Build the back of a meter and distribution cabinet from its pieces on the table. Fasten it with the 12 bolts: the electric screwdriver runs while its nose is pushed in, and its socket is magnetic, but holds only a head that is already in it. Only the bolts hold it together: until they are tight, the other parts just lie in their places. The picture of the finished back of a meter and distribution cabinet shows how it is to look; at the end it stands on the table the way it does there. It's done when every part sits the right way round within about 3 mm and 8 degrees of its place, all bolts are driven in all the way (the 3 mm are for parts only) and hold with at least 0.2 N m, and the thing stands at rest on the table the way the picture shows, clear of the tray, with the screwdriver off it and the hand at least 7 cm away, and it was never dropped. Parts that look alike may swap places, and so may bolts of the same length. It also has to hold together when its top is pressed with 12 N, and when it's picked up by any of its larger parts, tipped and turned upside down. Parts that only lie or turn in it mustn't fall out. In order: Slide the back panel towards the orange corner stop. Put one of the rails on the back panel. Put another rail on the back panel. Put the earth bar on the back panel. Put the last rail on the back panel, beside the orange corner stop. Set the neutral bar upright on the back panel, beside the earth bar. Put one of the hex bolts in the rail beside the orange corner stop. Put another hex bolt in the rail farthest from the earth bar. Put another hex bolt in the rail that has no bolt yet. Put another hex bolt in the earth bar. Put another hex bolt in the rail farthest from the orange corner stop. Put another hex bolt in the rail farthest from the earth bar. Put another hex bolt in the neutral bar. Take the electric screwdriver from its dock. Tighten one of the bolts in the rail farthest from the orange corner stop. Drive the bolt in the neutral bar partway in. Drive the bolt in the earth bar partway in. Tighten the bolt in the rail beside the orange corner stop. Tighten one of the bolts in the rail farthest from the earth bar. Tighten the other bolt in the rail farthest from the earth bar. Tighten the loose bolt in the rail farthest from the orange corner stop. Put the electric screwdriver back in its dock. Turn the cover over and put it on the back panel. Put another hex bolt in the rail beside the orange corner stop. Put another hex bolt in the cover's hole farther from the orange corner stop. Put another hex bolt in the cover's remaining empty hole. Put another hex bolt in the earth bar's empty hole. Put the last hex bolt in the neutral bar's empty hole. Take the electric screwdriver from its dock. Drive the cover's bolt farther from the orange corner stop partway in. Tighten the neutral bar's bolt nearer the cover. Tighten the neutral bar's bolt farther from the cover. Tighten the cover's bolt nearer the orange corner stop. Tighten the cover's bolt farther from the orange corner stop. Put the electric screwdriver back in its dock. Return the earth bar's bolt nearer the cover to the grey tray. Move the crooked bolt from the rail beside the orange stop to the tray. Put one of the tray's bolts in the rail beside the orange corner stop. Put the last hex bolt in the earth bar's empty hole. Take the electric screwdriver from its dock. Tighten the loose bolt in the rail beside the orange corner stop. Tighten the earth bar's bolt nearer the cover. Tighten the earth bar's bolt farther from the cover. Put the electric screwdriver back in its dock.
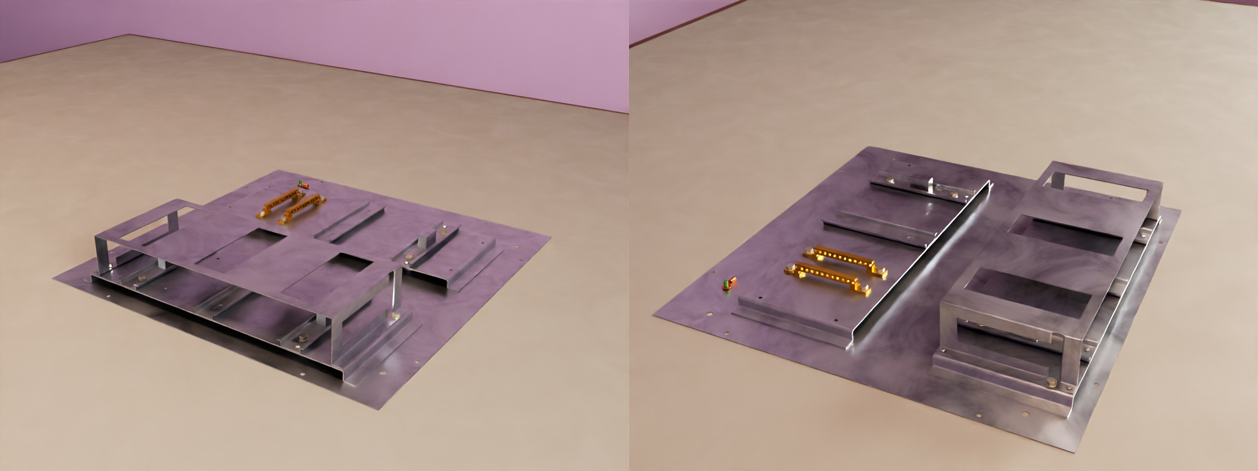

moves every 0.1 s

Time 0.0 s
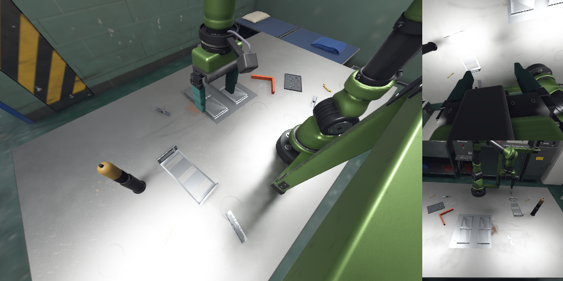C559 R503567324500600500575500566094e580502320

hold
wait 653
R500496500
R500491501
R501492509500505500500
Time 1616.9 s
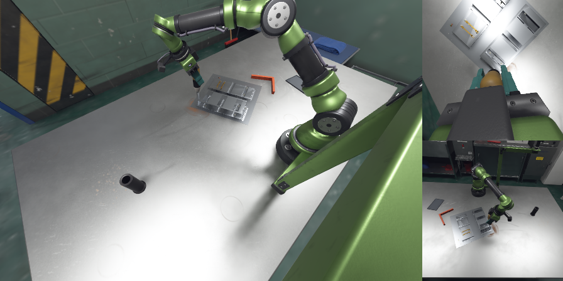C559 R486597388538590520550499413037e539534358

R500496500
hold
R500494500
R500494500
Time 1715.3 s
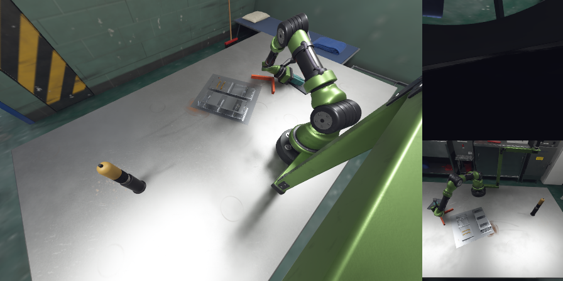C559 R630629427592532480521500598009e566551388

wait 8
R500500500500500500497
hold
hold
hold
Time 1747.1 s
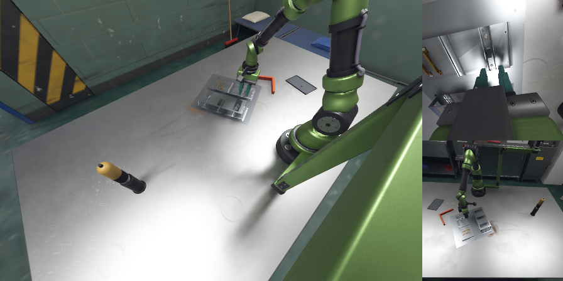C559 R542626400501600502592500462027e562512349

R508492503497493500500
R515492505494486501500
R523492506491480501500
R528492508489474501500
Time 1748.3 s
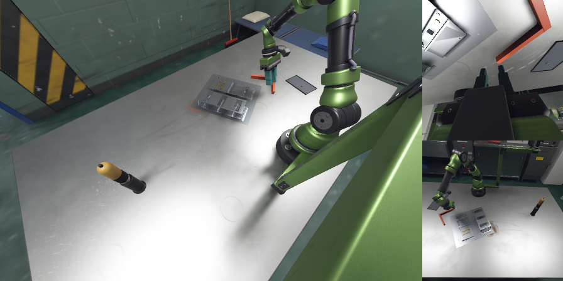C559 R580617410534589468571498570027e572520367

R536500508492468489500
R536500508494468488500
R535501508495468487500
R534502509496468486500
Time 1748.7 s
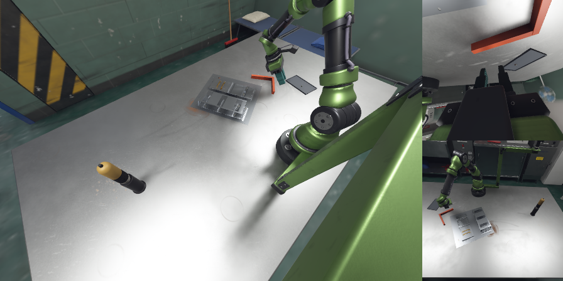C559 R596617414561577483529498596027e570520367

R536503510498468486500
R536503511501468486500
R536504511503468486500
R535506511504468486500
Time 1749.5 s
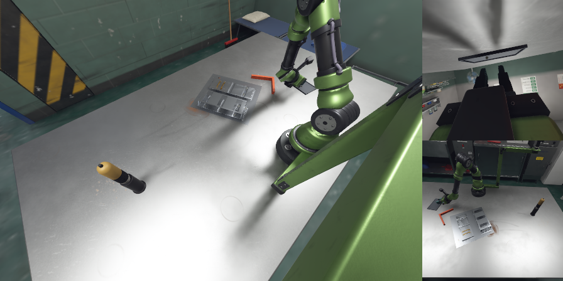C559 R624622422573548550444499583027e562524367

R519507505504482493500
R514509504503485495500
R506510502502491498500
R502508500501496499500
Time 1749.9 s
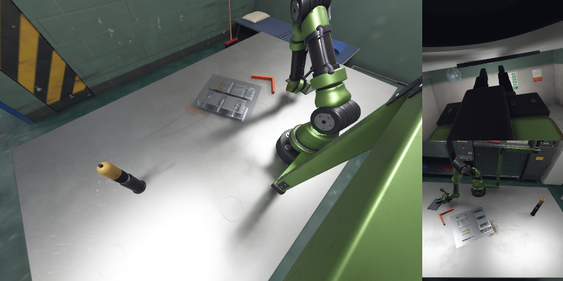C559 R630626423564540566428500569027e564532376

hold
hold
hold
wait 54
R500501500500501500492
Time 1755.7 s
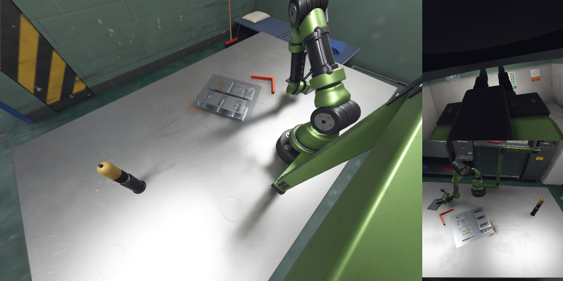C559 R630627423563540567427500569027e564533377

R501502500500504500500
R500503500500505500500
R499505500
R499505500500501500495
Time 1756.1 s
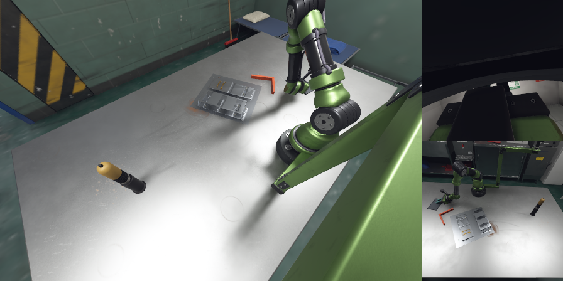C559 R630628423566540563431500572019e563534377

hold
R500501500
R500501500500500501495
hold
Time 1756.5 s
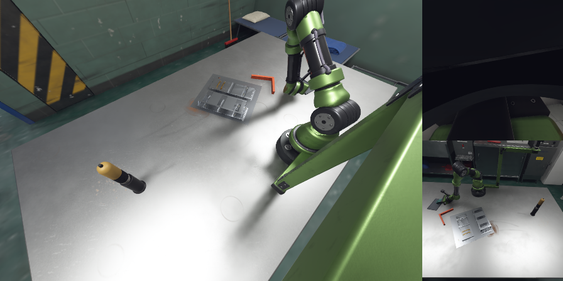C559 R630629423567539563431500573011e563535377

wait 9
R500501500500500500497
R500501500500500500508
hold
hold
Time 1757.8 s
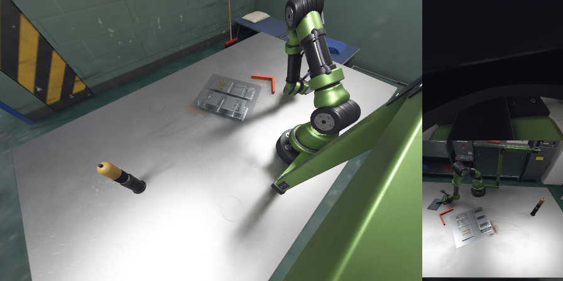C559 R630629423567539563431499573010e562535377

R500501500499500500508
R500501500499500500497
R500501500500500500497
hold
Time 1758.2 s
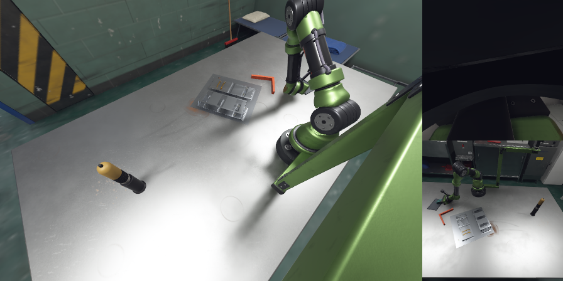C559 R630629423567539563431500573009e562535377

hold
hold
hold
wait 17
R499500500499500501497
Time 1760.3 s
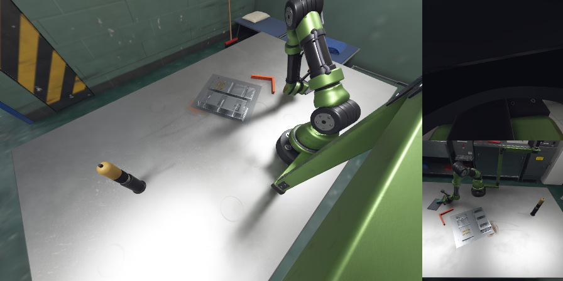C559 R630629423567539563431500573006e562535377

R498495500
R497489499500502501500
R490487499499508503500
R481488499497514505500
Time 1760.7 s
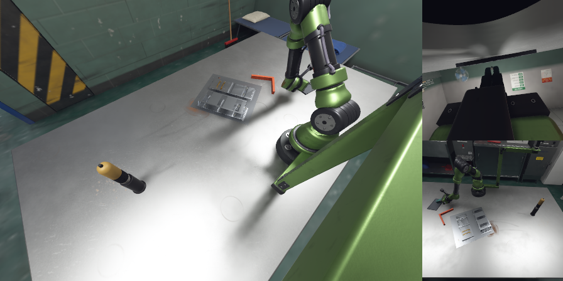C559 R627624423570543557438499578006e562530373

R475490499496517507500e497480478
R473492498495518509500e509481484
R471493497495519509500e516484491
R465492497496524511500e518490497
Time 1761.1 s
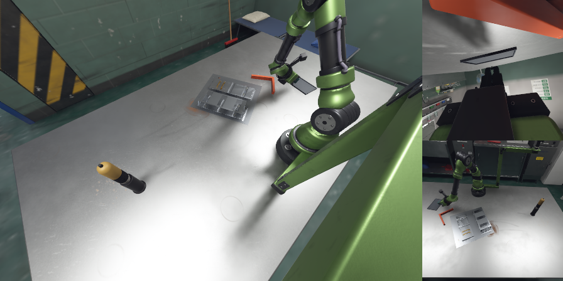C559 R614620422577556532463498593006e564522365

R458492495496530514500
R453493493496532516500
R451495492498532517500
R451496493500533517500
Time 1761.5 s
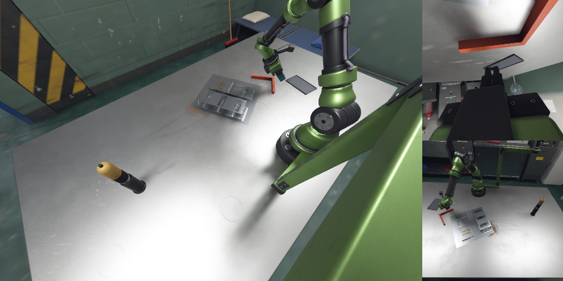C559 R593617420566575495510498599006e568521367

R451497494502533516500
R451498495505533515500
R451499495507533514500
R452500495508533513500
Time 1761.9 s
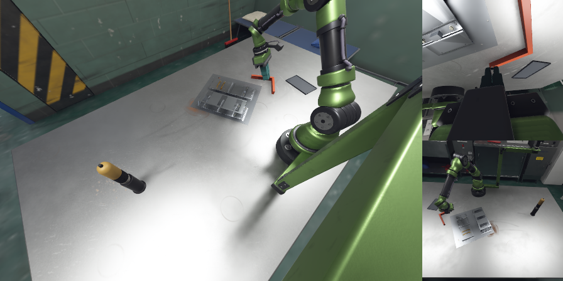C559 R571616418539589475557498582006e568523369

R453501495510533512500
R453502495512533511500
R452503495513533510500
R452505495514532508500
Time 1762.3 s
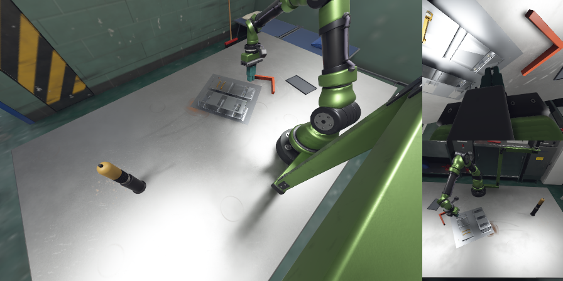C559 R549617416512597480589498545006e567521366

R452506496514532506500
R453506497515532505500
R454507498516532503500
R454509497516531501500
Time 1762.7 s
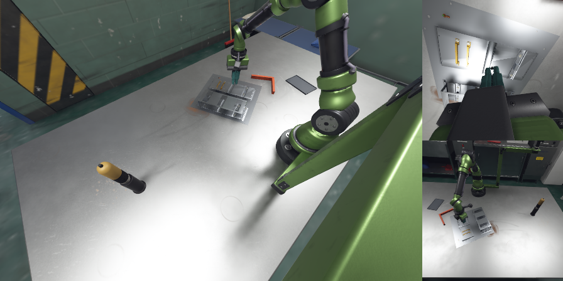C559 R528620414502600501600498497006e560519359

R456510496515529499500
R464510496512525499500
R472510498510519499500
R483510500506512499500
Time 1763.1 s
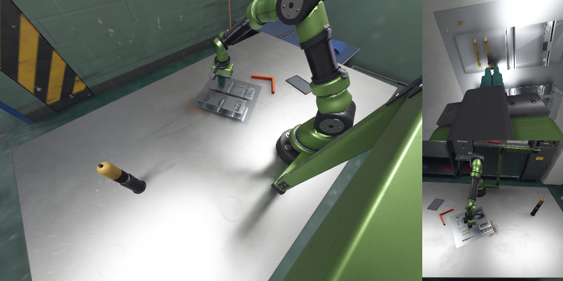C559 R513625413507598517593500464006e546523351

R492511500503506500500
R497507500501502500500
hold
hold
hold
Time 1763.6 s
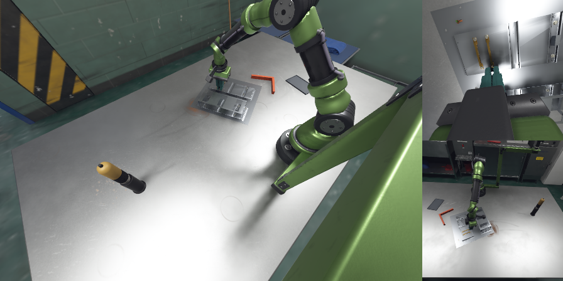C559 R512627413507598518592500461006e543525351

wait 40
R500501500
R501502500
R501504500500501500500
R501504500
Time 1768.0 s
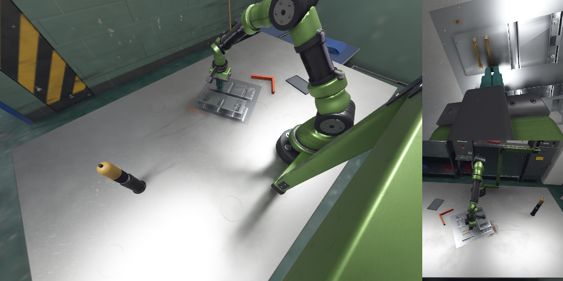C559 R512628413508598518592500461006e543525351

R500502500
hold
hold
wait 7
R500501500
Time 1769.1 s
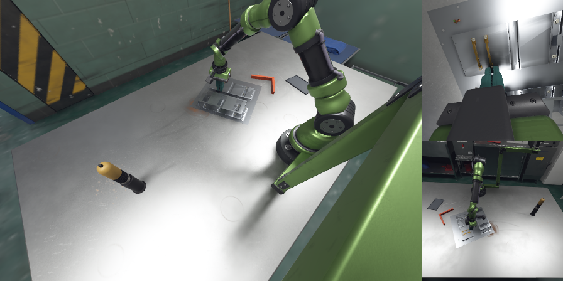C559 R512629413508598518592500460006e543526351

R499502500
hold
R499501500
hold
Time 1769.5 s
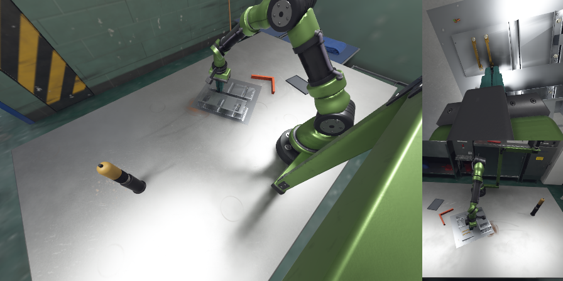C559 R512629413508598518592500460006e542526351

hold
hold
hold
hold
R501501500
hold
R500501500
R500501500
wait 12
R500501501
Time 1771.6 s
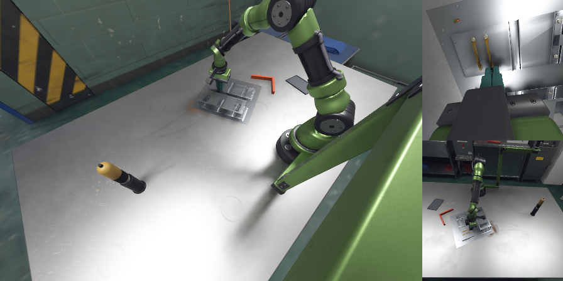C559 R512630413508598518592500460006e542526351

hold
R499501500
R499501499
hold
R500501498
hold
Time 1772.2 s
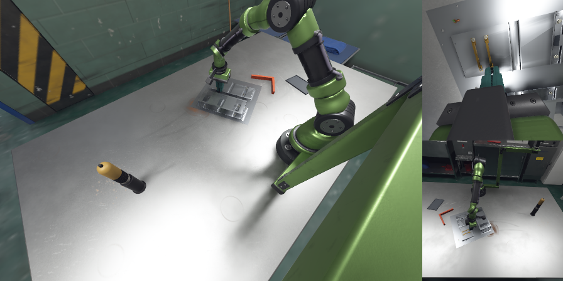C559 R512630413508598518592500460006e542526351

R500501499
R500501499500500500500
hold
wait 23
R500501499499500500510
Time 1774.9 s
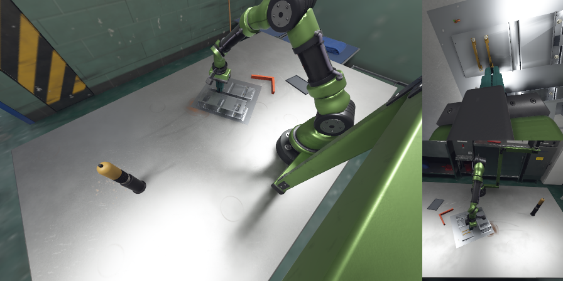C559 R512630413508598519592501461006e542526351

hold
hold
hold
hold
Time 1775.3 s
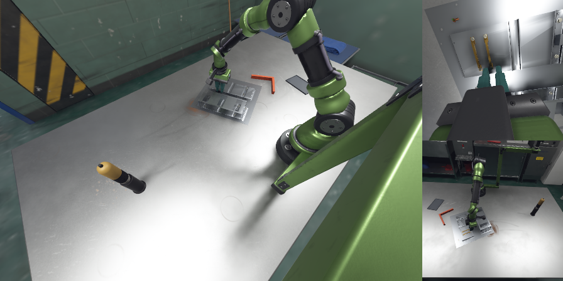C559 R512630413508598518592500460016e542526351

R500499501
R500498501
R500496501
R500494501500500500510
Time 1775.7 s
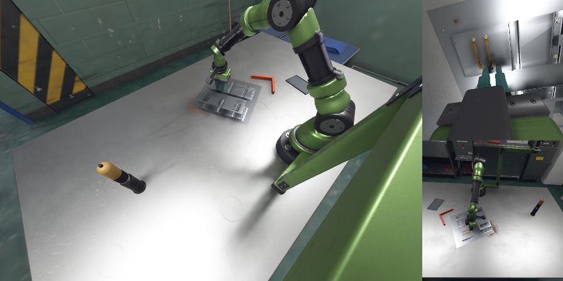C559 R512629413508598518592500460016e542526351

R500495500
R500496500
hold
hold
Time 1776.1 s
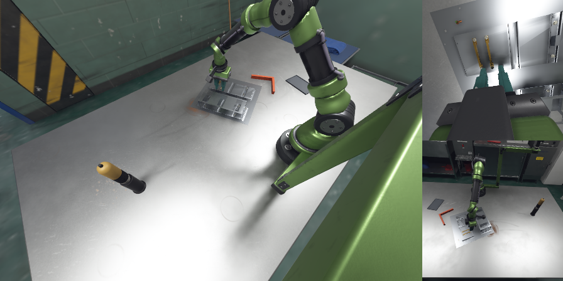C559 R512627413508598518592500460026e543525351

hold
hold
hold
hold
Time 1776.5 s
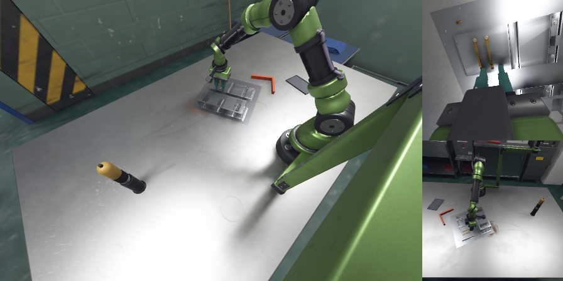C559 R512627413508598518592500460026e543525351

hold
hold
hold
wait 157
R500499500
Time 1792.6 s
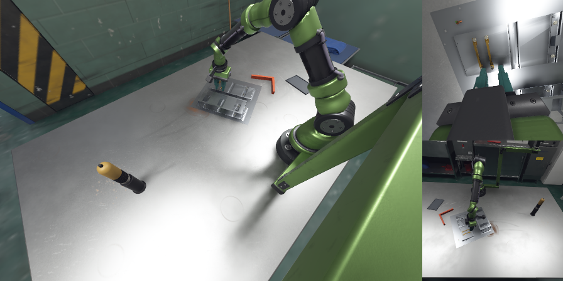C559 R512627413508598518592500460026e543525351

R500494500
R499488498500499500534
R494483490501494500500
R490480480501489500500
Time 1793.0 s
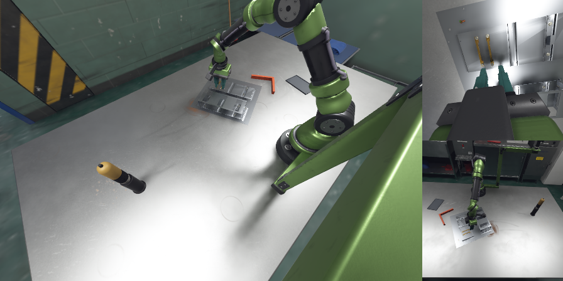C559 R511623411507598519593500464026e545522348

R485477470501485500500
R480475462502481499500
R477475458502479499500
R477477457502478500500
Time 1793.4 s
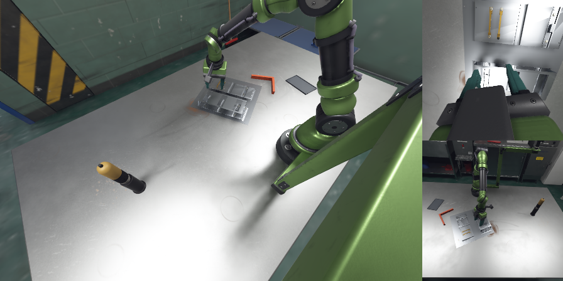C559 R503612395501597523600501491060e550514337

R477479456502478500500
R476481455502478500500
R476482454502477500500
R476483453502477500500
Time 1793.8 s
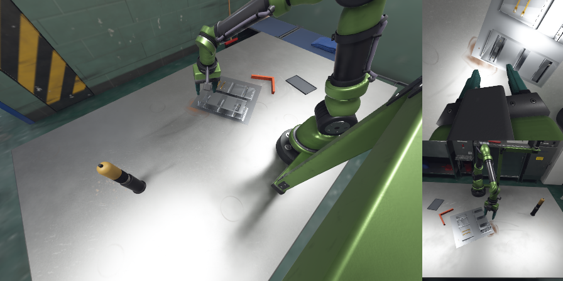C559 R492603375493596525597501526060e556509329

R475484453502477501500
R475484452502477501500
R474485452501477501500
R474486452501477501500
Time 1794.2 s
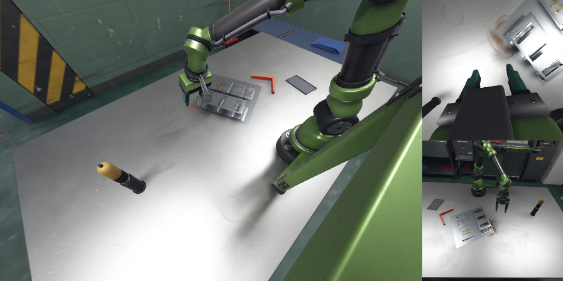C559 R481596354482596524581500558060e559507323

R474486452502477501500
R474486451502476502500
R474488451501476502500
R474488451501476502500
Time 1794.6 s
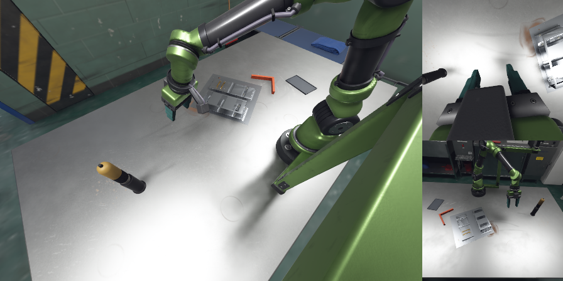C559 R470590332472594518555500584060e558508320

R474489450501475502500
R473490450500475503500
R473492450500476503500
R473493451500476503500
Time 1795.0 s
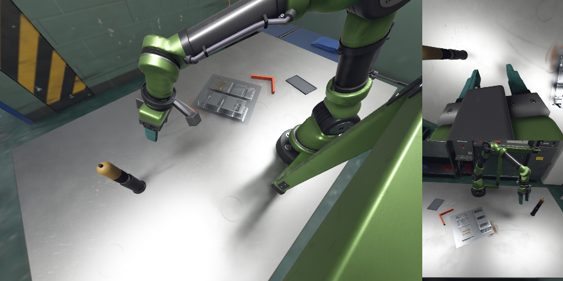C559 R458585310464593507520500598060e552511317

R473495451500475502500
R474497452500476502500
R476501459500480503500
R479505467499485502500
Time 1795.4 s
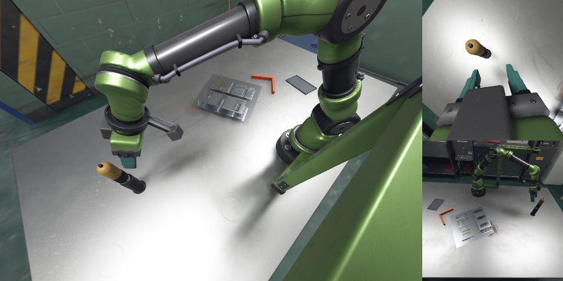C559 R446584289461592494485499599060e542518315

R484507479499491501500
R489508491
R494505498500499501500
R497502500
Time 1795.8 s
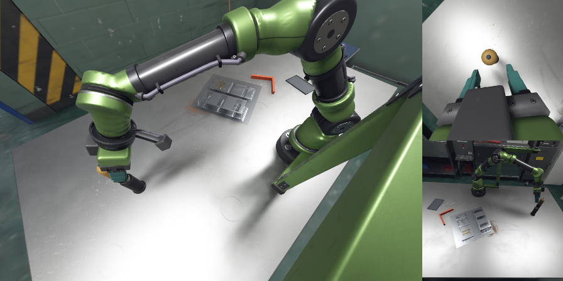C559 R441587283461592491476500597060e536523313

hold
hold
hold
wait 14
R498503499
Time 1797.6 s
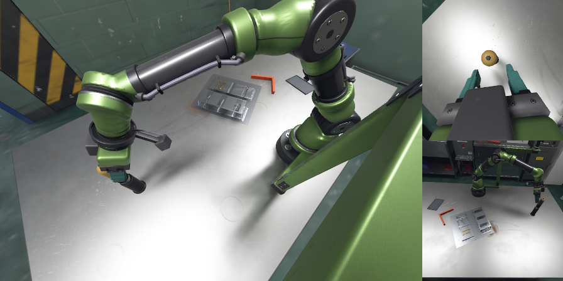C559 R441587283461591491476500597060e536523313

R494506498
R488511496
R483516495
R483517495
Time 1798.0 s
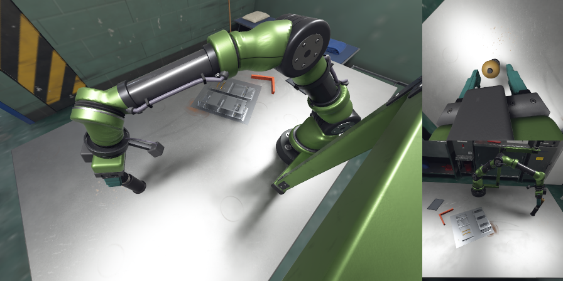C559 R435593281461592491476500597060e531528311

R486516497
R491514498
R494511498
R496506499
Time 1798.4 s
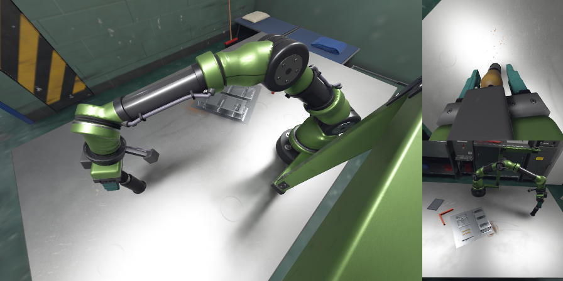C559 R431599281461592491476500597060e527534310

hold
R500500500
hold
R500500500500501500500
R500500500500501500460
